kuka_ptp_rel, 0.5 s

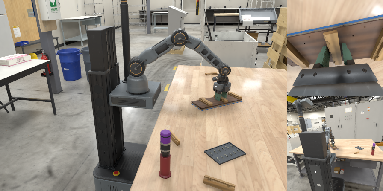R joints -8 49 82 0 48 61, 591 72 28, 0 0 -100, 80 59 0, 37. Torso joints 432. Base. Camera 449 -1355 616, -23 89 -38, 97 24 -3

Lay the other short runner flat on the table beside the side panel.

PTP_REL {A1 0.01, A2 -1.33, A3 0.23, A4 0.00, A5 1.11, A6 -0.01}
